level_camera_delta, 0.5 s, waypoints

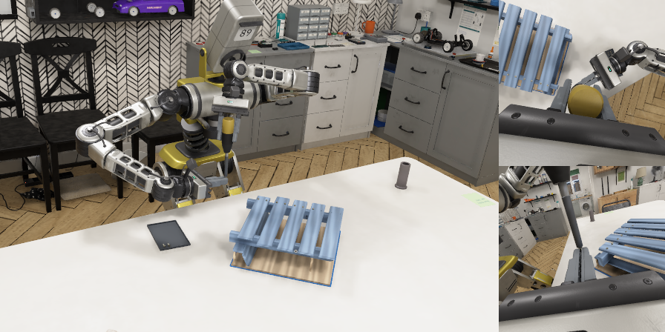R -26 790 1562, 83 8 55, 55 0 -84, 2. L -22 640 1559, -6 90 -43, -99 1 17, 36. Base. Camera 944, 3 42 90, 100 -7 0

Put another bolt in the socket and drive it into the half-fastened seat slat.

R500499500500500500498 L500508500500500500490 B500500500
